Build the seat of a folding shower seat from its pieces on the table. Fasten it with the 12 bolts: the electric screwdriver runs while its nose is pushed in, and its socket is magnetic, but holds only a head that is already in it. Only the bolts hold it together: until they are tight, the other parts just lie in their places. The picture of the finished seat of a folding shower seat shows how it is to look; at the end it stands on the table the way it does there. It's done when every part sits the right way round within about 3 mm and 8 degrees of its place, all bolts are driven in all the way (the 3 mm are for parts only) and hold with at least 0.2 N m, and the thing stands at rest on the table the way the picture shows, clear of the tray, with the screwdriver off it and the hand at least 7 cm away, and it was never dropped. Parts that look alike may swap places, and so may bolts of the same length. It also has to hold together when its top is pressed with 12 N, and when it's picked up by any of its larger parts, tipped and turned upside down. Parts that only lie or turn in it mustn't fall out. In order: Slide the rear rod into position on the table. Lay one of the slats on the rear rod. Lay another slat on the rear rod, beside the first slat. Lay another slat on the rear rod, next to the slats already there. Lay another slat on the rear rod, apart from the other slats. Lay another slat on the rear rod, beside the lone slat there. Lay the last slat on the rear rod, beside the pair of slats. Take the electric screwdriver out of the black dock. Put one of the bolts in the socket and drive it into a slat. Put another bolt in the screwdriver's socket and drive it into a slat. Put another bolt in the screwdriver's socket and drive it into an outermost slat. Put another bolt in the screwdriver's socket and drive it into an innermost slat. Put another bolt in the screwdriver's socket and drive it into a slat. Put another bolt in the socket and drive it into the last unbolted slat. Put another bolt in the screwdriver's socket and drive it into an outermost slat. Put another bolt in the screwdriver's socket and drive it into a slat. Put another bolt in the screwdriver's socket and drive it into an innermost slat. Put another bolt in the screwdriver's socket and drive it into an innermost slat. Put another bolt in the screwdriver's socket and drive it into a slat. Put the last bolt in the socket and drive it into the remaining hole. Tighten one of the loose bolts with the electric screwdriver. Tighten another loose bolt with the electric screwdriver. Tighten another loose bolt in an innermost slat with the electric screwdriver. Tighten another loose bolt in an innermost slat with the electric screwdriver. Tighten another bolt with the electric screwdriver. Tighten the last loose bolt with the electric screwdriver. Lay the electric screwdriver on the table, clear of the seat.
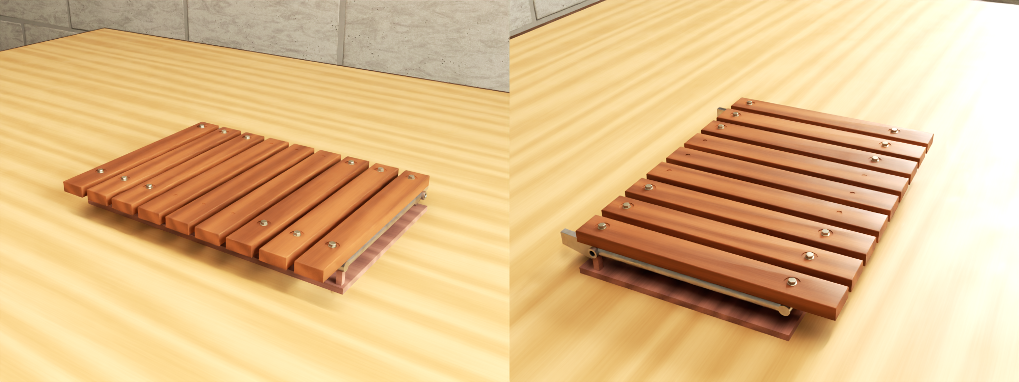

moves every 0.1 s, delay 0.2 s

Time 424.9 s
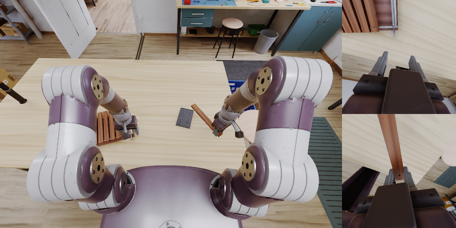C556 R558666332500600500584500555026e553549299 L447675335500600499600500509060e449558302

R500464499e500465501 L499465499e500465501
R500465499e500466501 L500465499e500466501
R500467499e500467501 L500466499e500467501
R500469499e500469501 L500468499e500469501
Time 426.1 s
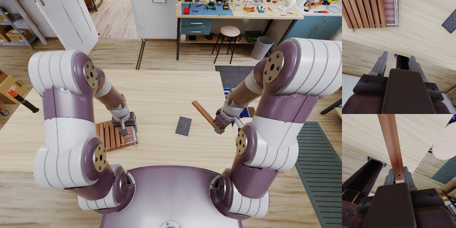C556 R558659332500600500584501555026e553541299 L446668335500600498600500509060e449549303

L500498498
hold
hold
hold
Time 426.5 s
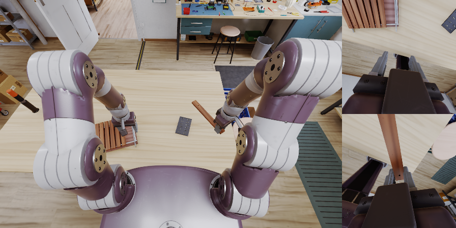C556 R558658332500600500584500555026e553540299 L447667335500600499600500509060e449549303

hold
B500502500
B500510500
B500522500
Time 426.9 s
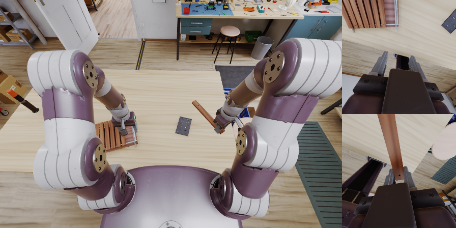C556 R558658332500600500584501555026e553540298 L446667335500600498600500509060e449549302

B500535500
B500545499
B501553499
B501559500
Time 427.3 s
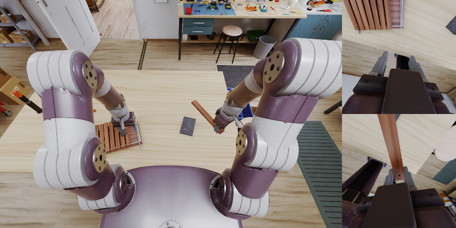C556 R557659332499600500584501555026e553540298 L445667335500600498600501509060e449549302

B500562500
B500562499
B500559499
B500555500
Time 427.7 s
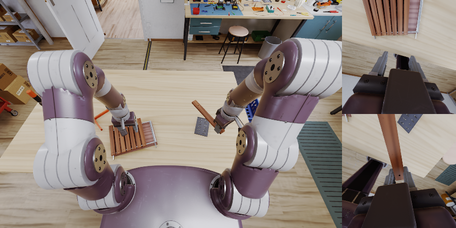C556 R558658332500600500584501554026e553540298 L447667335500600498600500509060e449548302

B501548500
B501538500
B500527500
B500515500
